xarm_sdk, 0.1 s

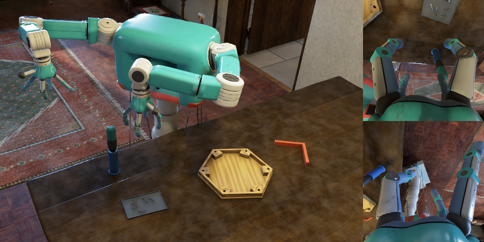R 439 -305 285, 0 0 -100, -91 -42 0, 49, tips 0 -31 123, 93 0 111, 0 31 123, -95 0 110. L 442 110 269, -1 0 -100, 96 26 0, 101, tips 0 57 123, 57 0 123, 0 -57 123, -57 0 123. Base. Camera 1441 665 1104, -75 -31 -58, -40 92 4
right.set_servo_cartesian([438.6, -304.7, 285.5, 180.0, -0.3, -65.0])
right.set_gripper_position(327)
right.move_thumb(0.0, -31.0, 123.5)
right.move_index(93.2, 0.0, 111.2)
right.move_middle(0.0, 30.9, 123.5)
right.move_ring(-95.0, 0.0, 109.7)
left.set_servo_cartesian([442.4, 110.0, 269.2, -179.8, -0.3, 105.3])
left.set_gripper_position(678)
left.move_thumb(0.0, 57.1, 123.0)
left.move_index(57.2, 0.0, 123.2)
left.move_middle(0.0, -56.8, 123.2)
left.move_ring(-57.0, 0.0, 123.3)
base.move(0.0, 0.0, 0.0)

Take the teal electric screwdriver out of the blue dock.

right.set_servo_cartesian([438.7, -304.7, 285.6, 180.0, -0.3, -65.0])
right.set_gripper_position(326)
right.move_index(95.6, 0.0, 108.9)
right.move_middle(0.0, 30.8, 123.5)
right.move_ring(-96.6, 0.0, 108.0)
left.set_servo_cartesian([446.4, 66.0, 268.2, -179.7, -0.3, 101.8])
left.set_gripper_position(581)
left.move_thumb(0.0, 52.1, 123.0)
left.move_index(45.2, 0.0, 123.2)
left.move_middle(0.0, -44.8, 123.2)
left.move_ring(-45.0, 0.0, 123.3)
base.move(0.3, 0.0, 0.0)
